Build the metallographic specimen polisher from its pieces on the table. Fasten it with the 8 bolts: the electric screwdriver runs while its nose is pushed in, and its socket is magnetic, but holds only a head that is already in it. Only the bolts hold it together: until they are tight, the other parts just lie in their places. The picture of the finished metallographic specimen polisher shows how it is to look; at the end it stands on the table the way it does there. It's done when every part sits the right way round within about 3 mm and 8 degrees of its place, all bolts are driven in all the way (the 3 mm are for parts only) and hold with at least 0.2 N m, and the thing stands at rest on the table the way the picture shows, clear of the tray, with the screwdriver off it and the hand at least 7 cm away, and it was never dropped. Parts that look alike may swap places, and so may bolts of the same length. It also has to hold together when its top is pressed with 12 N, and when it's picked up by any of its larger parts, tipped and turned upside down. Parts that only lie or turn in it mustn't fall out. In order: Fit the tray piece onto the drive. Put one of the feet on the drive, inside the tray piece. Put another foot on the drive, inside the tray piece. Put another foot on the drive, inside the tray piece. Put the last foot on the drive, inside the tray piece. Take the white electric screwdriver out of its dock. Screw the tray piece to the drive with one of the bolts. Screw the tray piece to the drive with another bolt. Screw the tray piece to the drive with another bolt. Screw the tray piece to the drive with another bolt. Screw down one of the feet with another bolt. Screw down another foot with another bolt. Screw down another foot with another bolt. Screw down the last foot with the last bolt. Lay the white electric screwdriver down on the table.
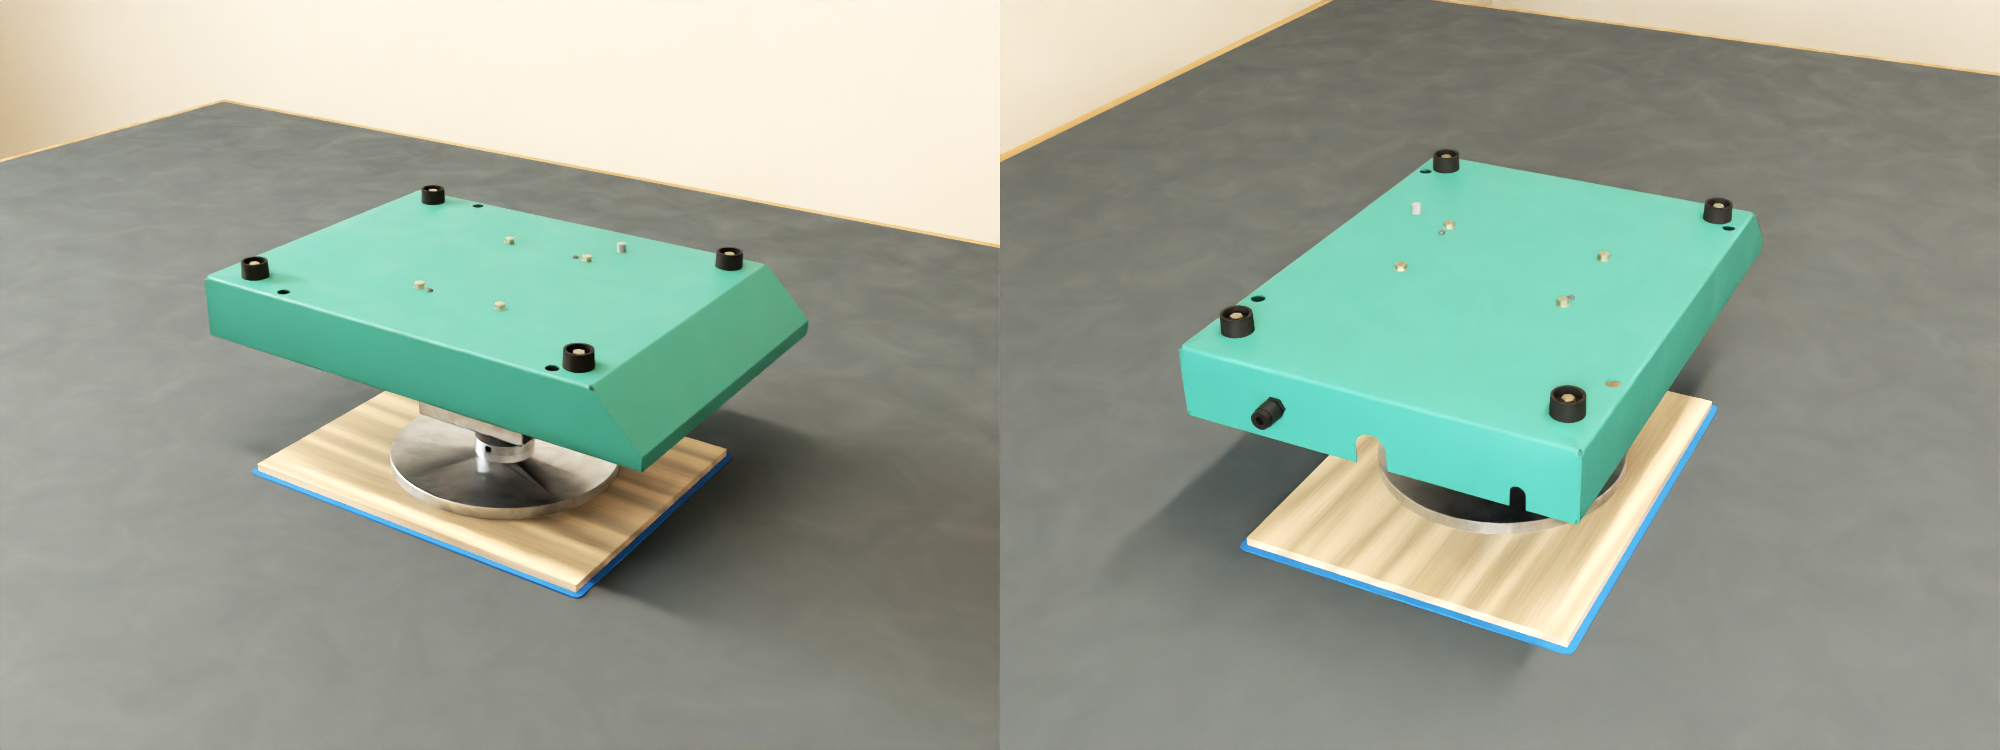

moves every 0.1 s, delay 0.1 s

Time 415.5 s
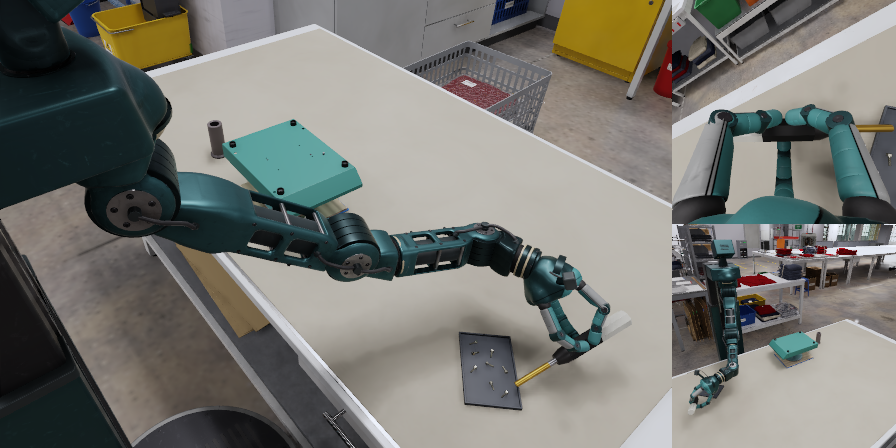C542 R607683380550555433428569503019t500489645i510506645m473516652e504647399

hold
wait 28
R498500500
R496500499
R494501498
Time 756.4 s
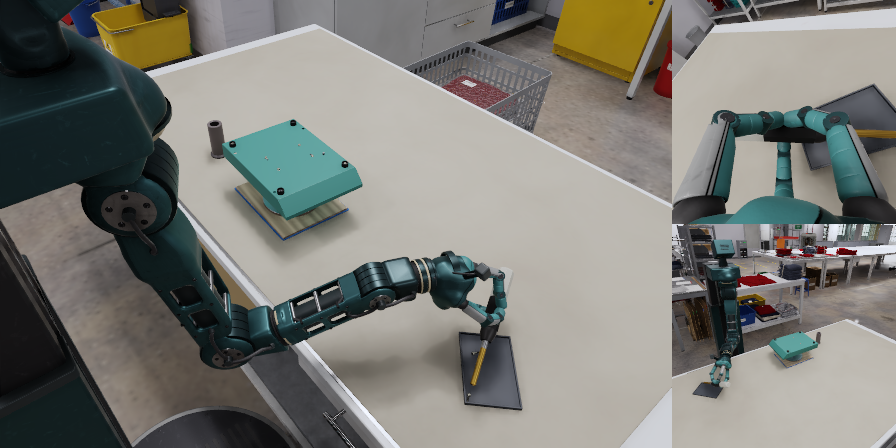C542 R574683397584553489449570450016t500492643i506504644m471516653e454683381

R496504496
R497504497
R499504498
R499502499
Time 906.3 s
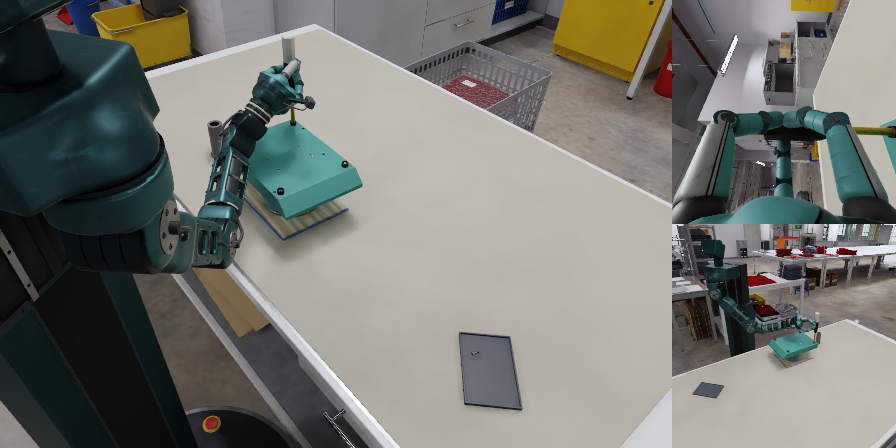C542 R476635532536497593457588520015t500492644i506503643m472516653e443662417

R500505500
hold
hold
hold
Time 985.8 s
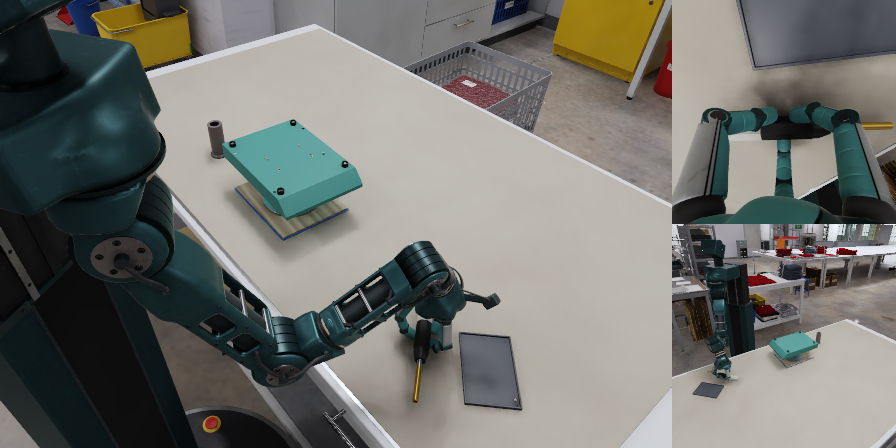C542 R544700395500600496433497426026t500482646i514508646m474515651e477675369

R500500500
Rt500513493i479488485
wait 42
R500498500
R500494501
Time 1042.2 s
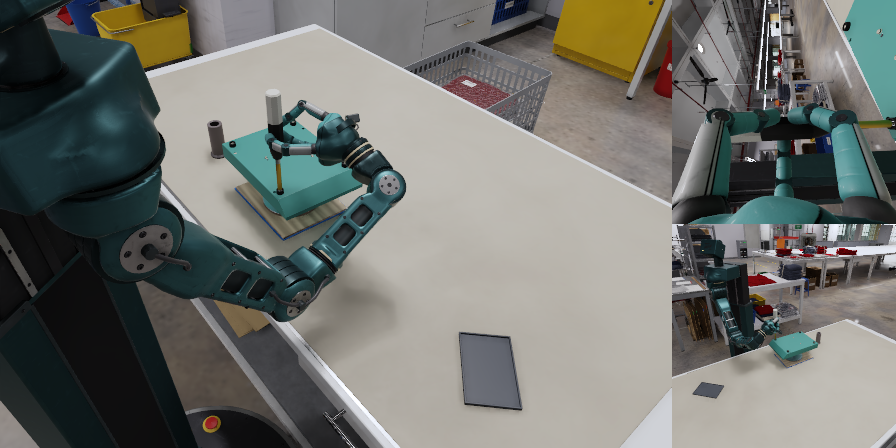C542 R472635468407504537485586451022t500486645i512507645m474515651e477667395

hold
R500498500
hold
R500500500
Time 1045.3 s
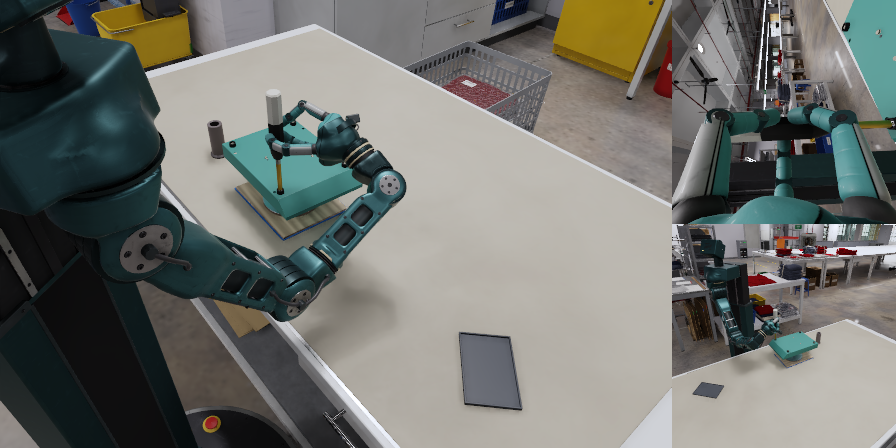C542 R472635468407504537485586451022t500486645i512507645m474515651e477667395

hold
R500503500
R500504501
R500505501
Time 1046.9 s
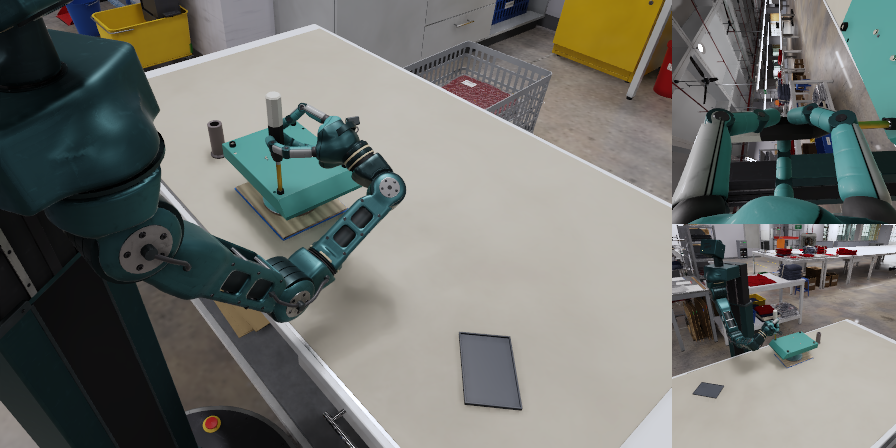C542 R472636468407504537484586451022t500486645i512507645m474515651e477667395

R501504500
hold
hold
hold
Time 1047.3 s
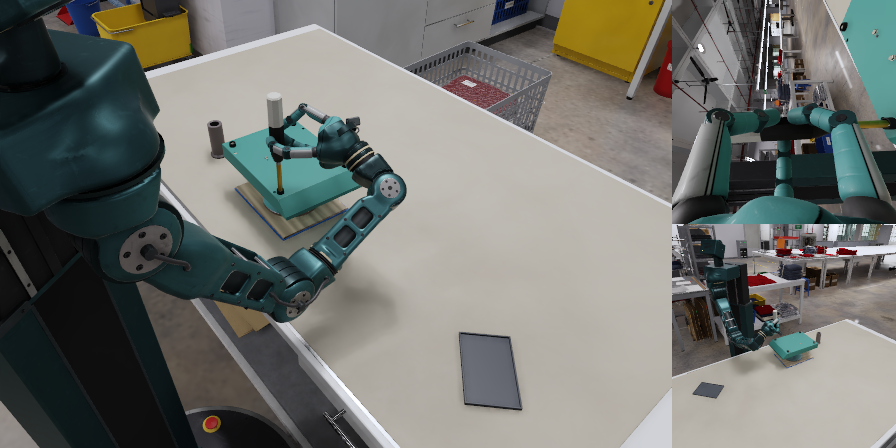C542 R472636468407504537484586451022t500486644i512507645m474515651e477667394

hold
hold
hold
hold
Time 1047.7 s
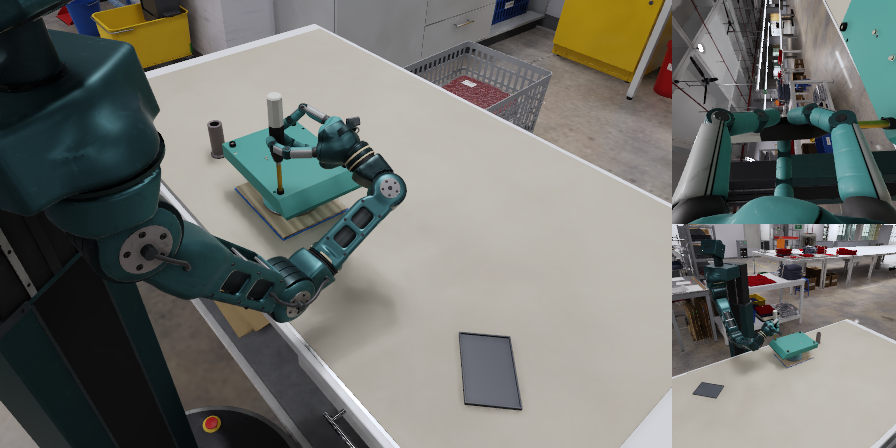C542 R472636468407504537484586451022t500486644i512507645m474515651e477667394

R500504501
hold
hold
hold
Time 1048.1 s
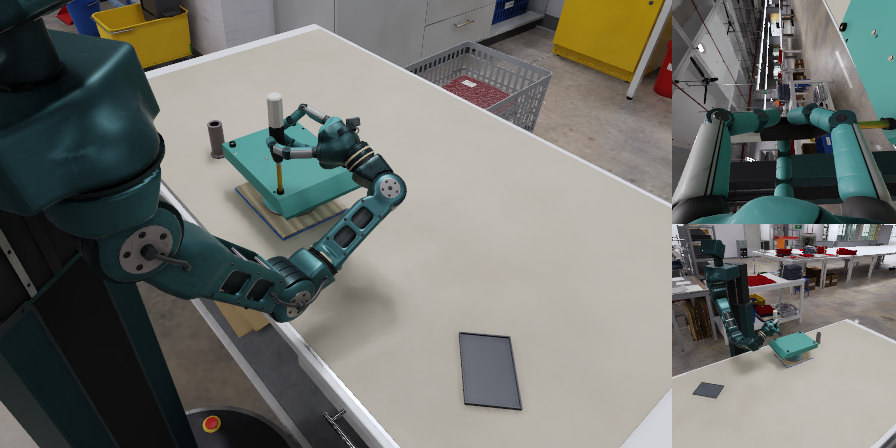C542 R472636468407504537484586451022t500486644i512507645m474515651e477667394

hold
hold
hold
R500504500
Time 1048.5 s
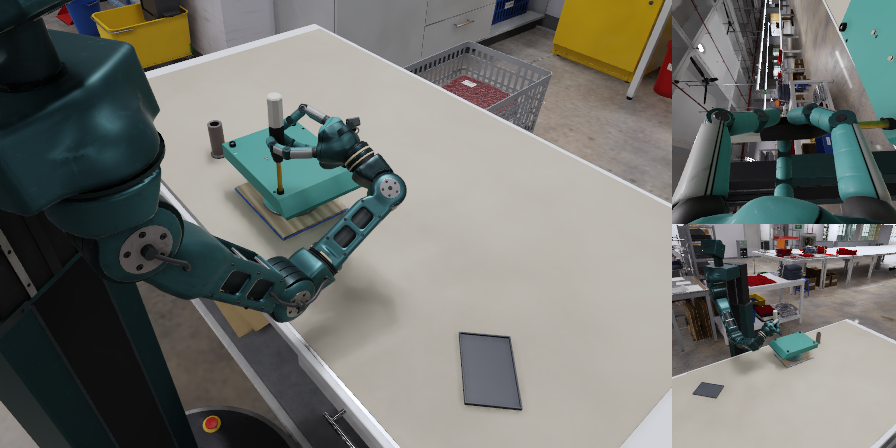C542 R472637468407504537484586451022t500486644i512507645m474515651e477667394

hold
hold
hold
hold
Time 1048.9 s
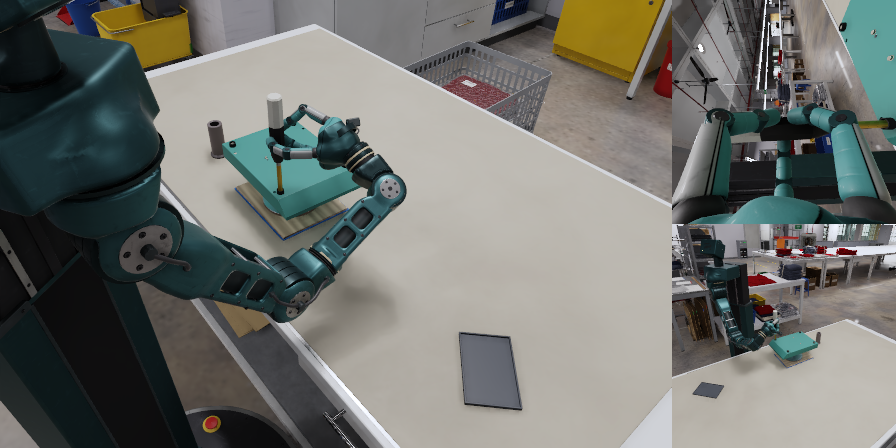C542 R472637468407504537484586451022t500486644i512507645m474515651e477667394

hold
hold
hold
hold
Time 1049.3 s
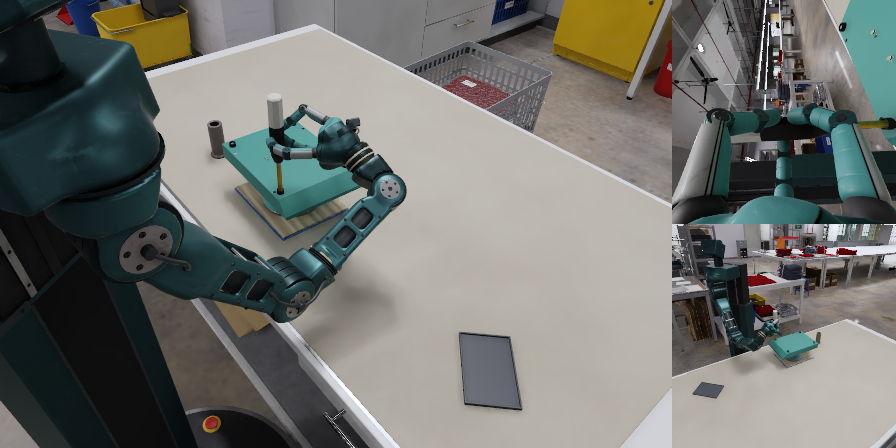C542 R472637468407504537484586451022t500486644i512507645m474515651e477667394

hold
R499504500
hold
Rm536479477
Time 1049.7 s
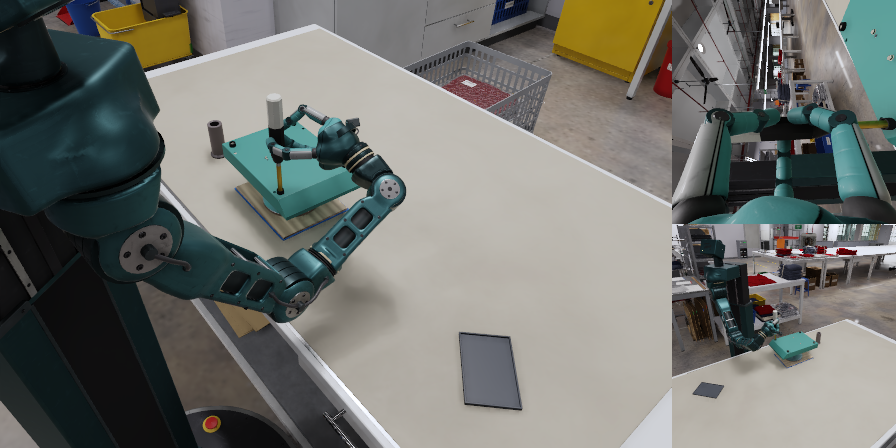C542 R472637468407504536484586451023t500485645i512507646m474515650e477667394

hold
hold
R500504501m537479476
hold
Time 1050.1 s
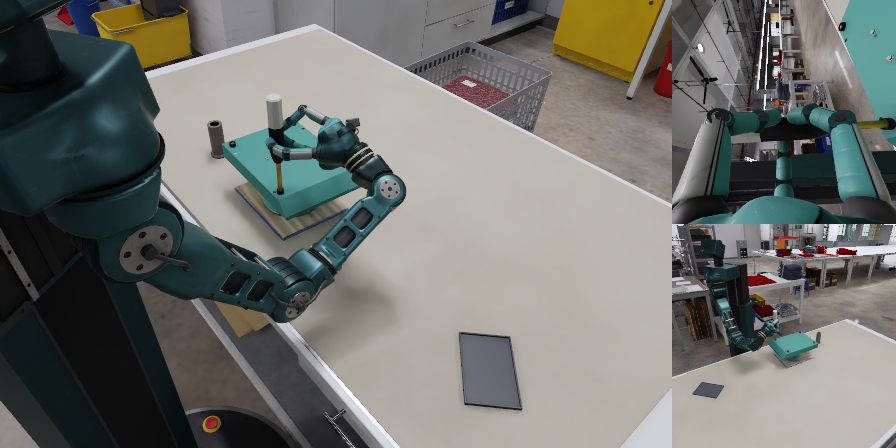C542 R472637468407504537484586451022t500486644i512507645m473515651e477667394

hold
hold
R500504500
hold
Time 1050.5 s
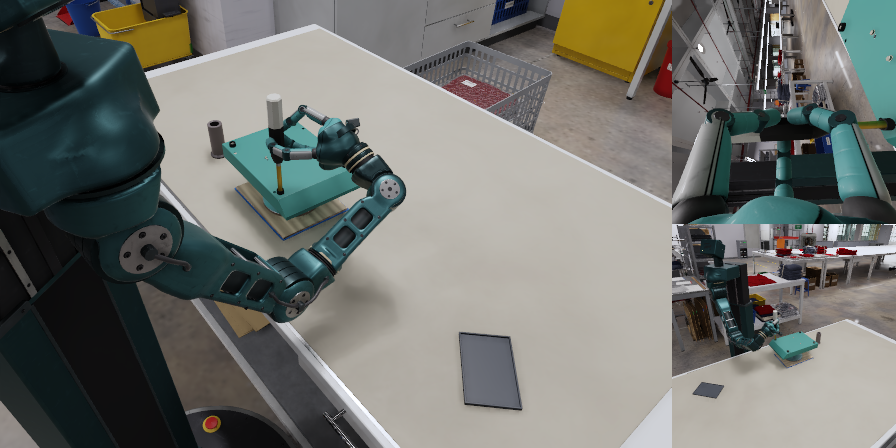C542 R472637468407504537484586451022t500486644i512507645m473515651e477667394

hold
hold
hold
hold
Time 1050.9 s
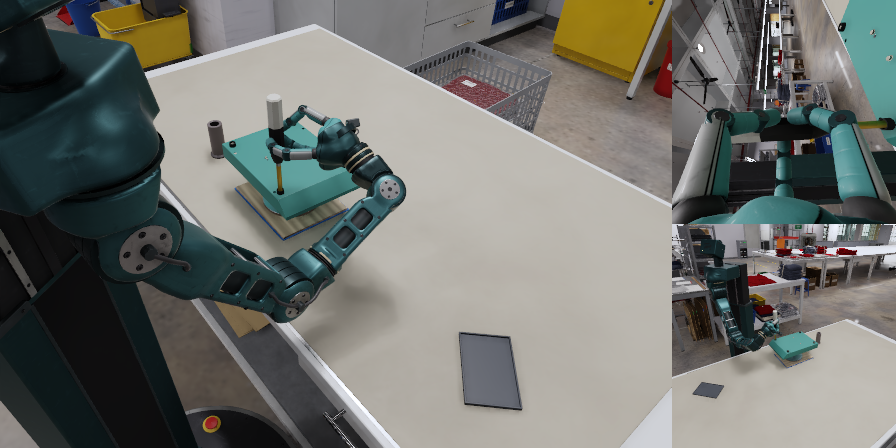C542 R472637468407504537484586451022t500486644i512507645m473516651e477667394

hold
hold
hold
hold
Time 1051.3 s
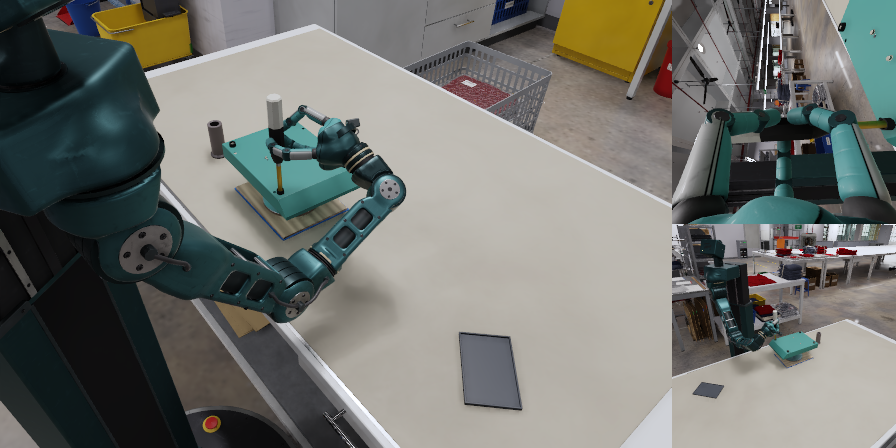C542 R472637468407504537484586451022t500486644i512507645m473516651e477667394

hold
hold
hold
hold
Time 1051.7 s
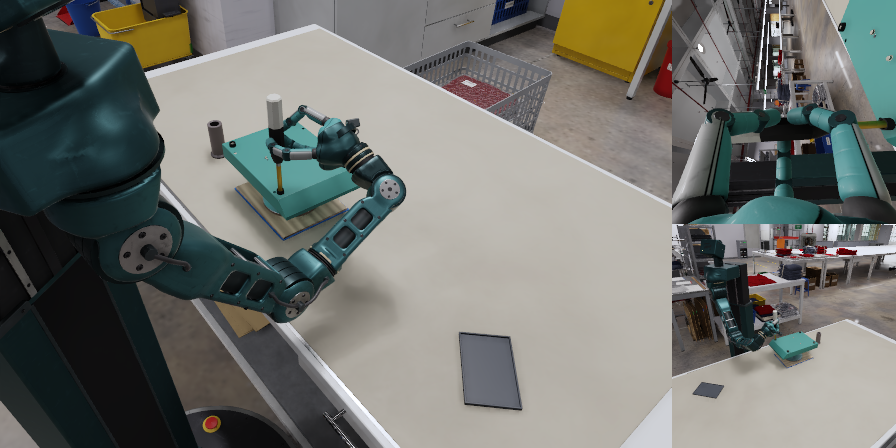C542 R472637468407504537484586451022t500486644i512507645m473516651e477667394

hold
hold
hold
hold
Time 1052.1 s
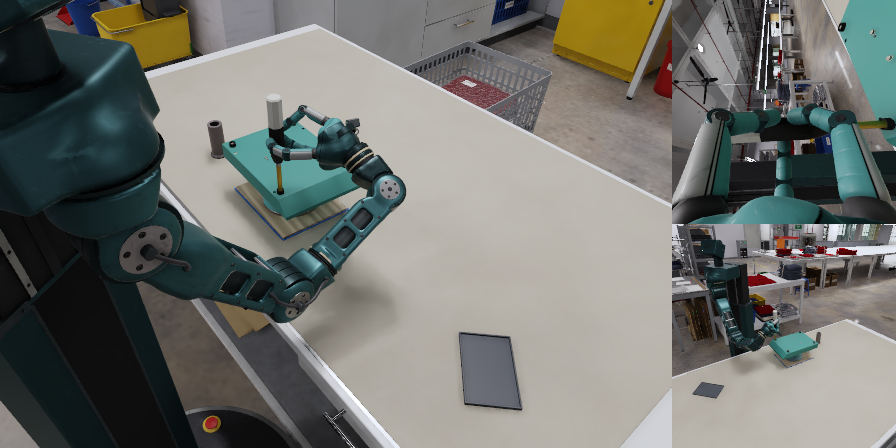C542 R472637468407504537484586451022t500486644i512507645m473516651e477667394

hold
hold
hold
hold
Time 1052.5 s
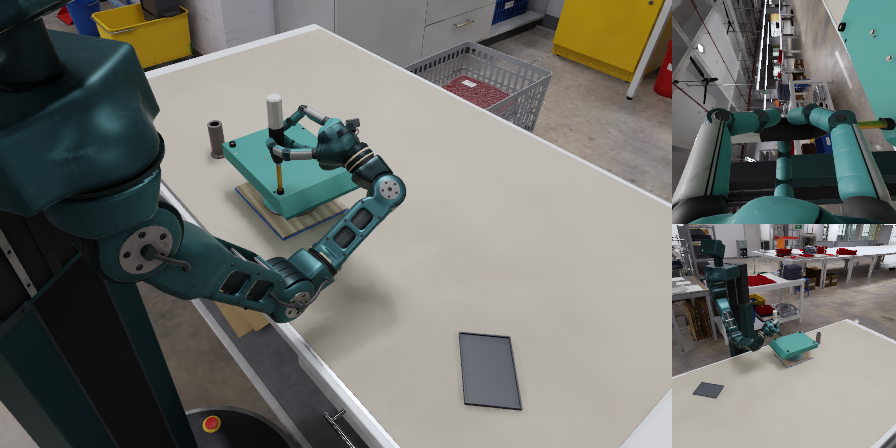C542 R472637468407504537484586451022t500486644i512507645m473516651e477667394

hold
hold
hold
hold
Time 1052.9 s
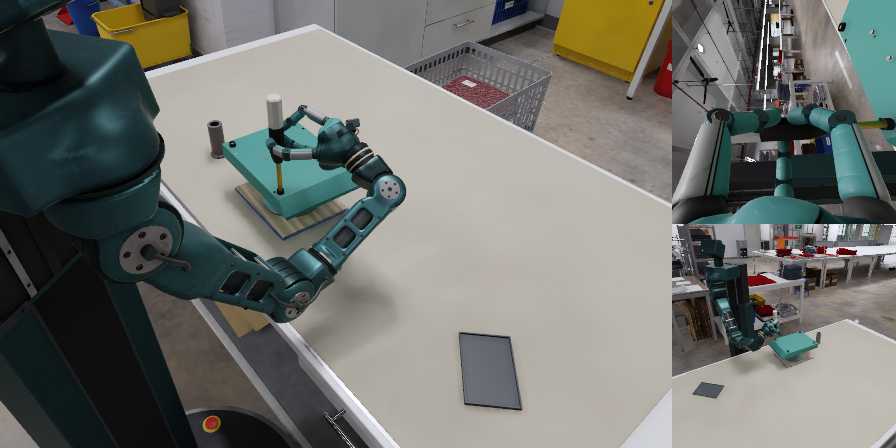C542 R472637468407504537484586451022t500486644i512507645m473516651e477667394

hold
hold
hold
hold
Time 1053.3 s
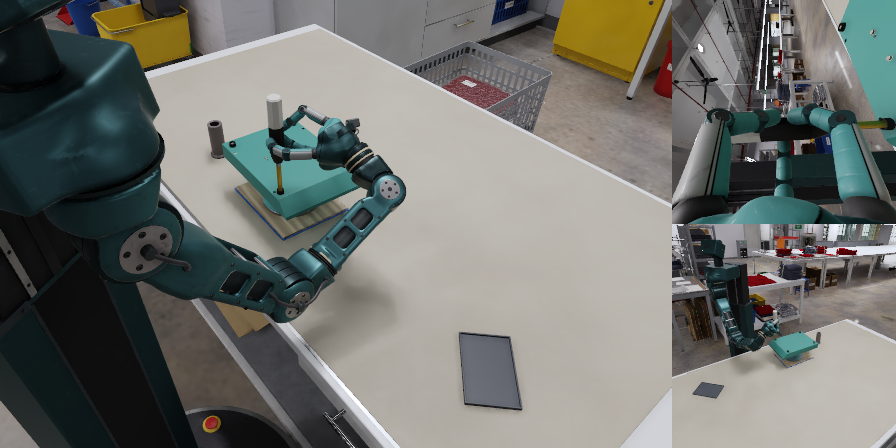C542 R472637468407504537484586451022t500486644i512507645m473516651e477667394

hold
hold
hold
hold
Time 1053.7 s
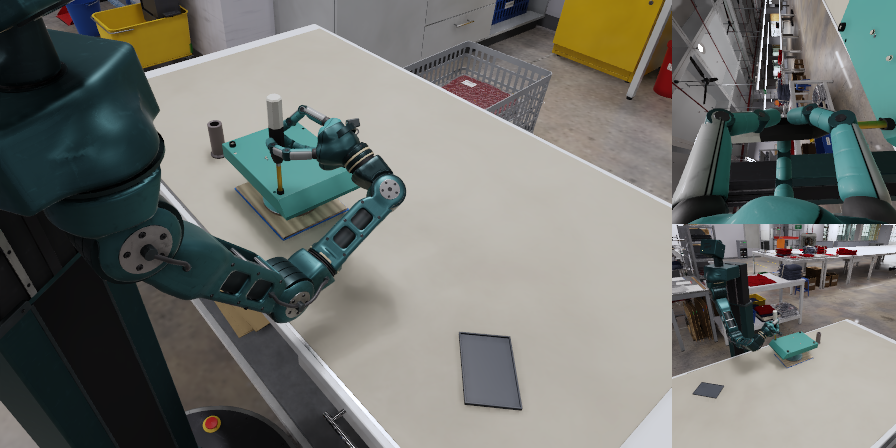C542 R472637468407504537484586451022t500486644i512507645m473516651e477667394

hold
hold
hold
hold
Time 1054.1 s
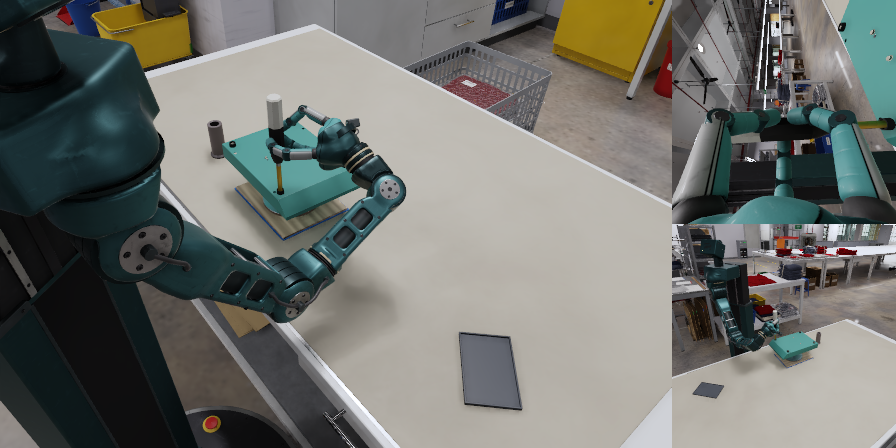C542 R472637468407504537484586451022t500486644i512507645m473516651e477667394

hold
hold
hold
hold
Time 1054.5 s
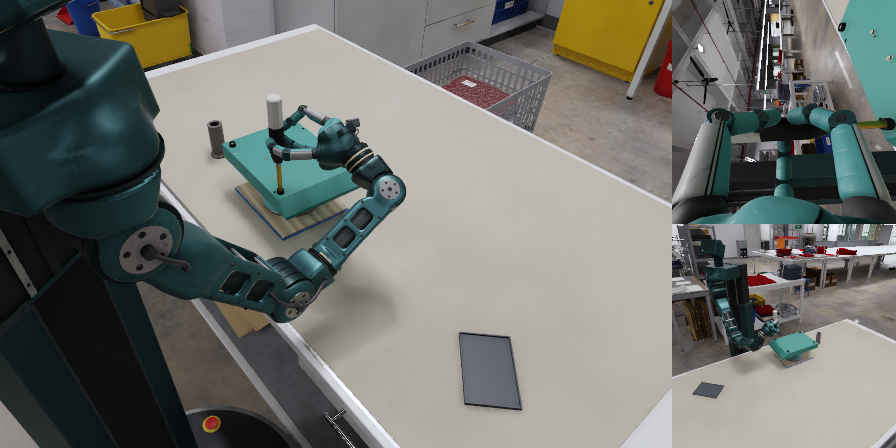C542 R472637468407504537484586451022t500486644i512507645m473516651e477667394

hold
hold
hold
hold
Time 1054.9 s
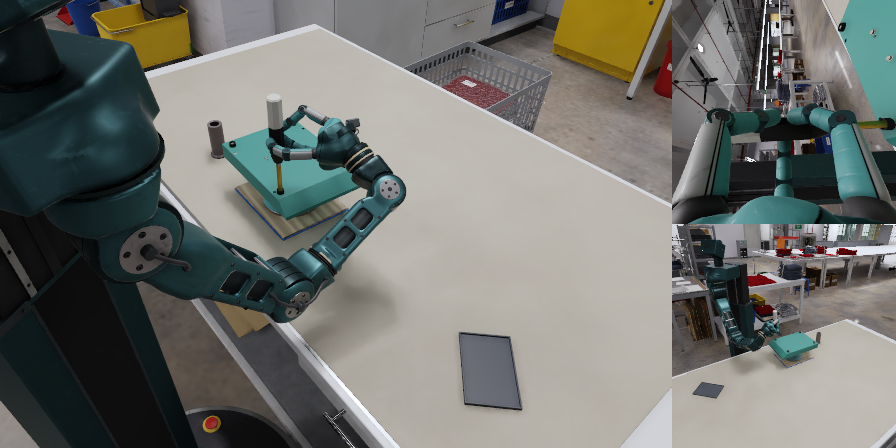C542 R472637468407504537484586451022t500486644i512507645m473516651e477667394

hold
hold
hold
hold
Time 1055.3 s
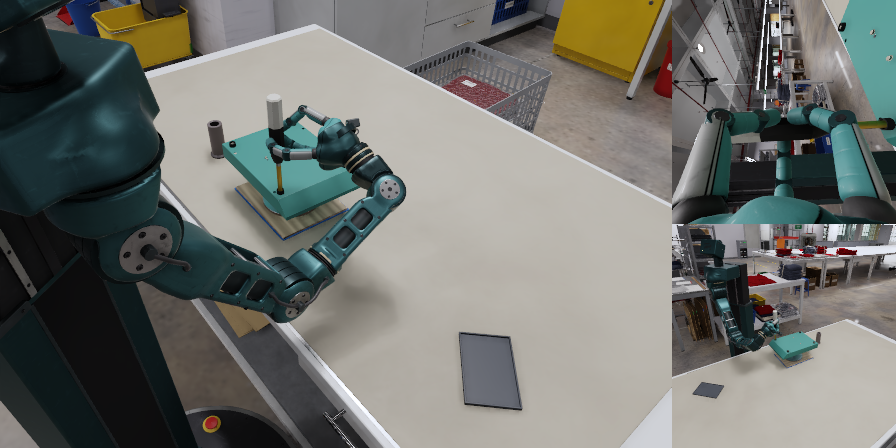C542 R472637468407504537484586451022t500486644i512507645m473516651e477667394

hold
hold
hold
hold
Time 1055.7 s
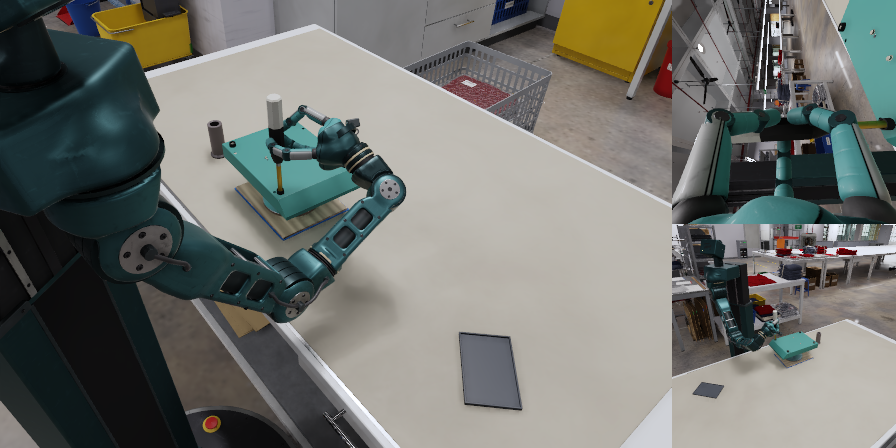C542 R472637468407504537484586451022t500486644i512507645m473516651e477667394

hold
hold
hold
hold
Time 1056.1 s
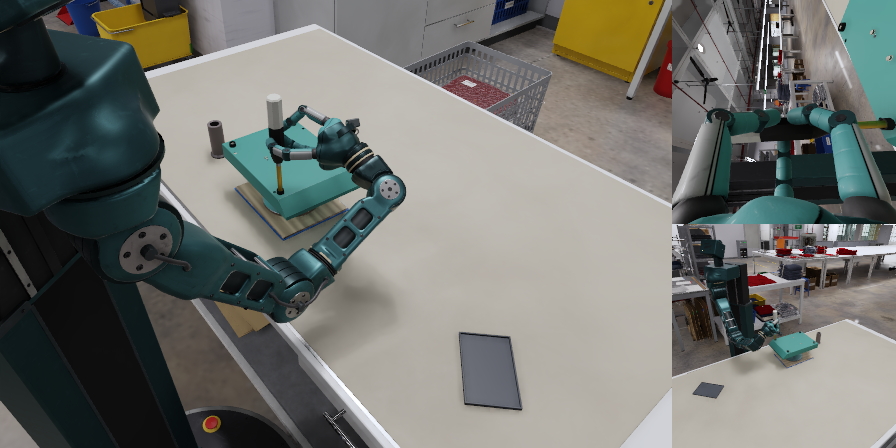C542 R472637468407504537484586451022t500486644i512507645m473516651e477667394

hold
hold
hold
hold
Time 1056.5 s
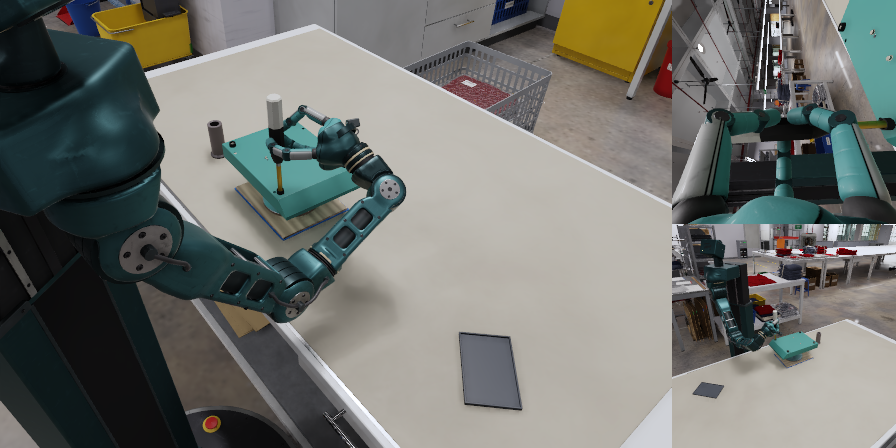C542 R472637468407504537484586451022t500486644i512507645m473516651e477667394

hold
hold
hold
hold
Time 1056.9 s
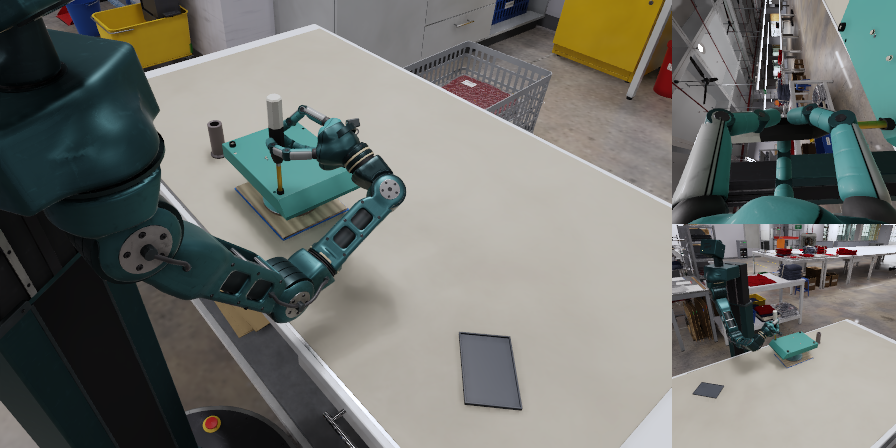C542 R472637468407504537484586451022t500486644i512507645m473516651e477667394

hold
hold
hold
hold
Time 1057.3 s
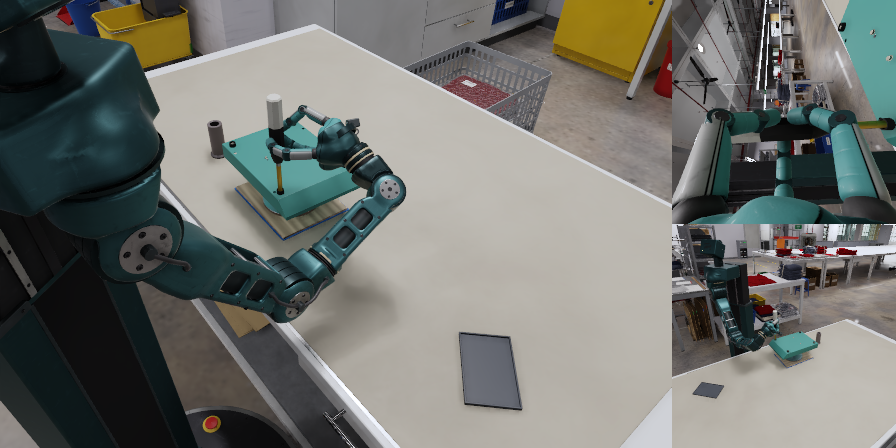C542 R472637468407504537484586451022t500486644i512507645m473516651e477667394

hold
hold
hold
hold
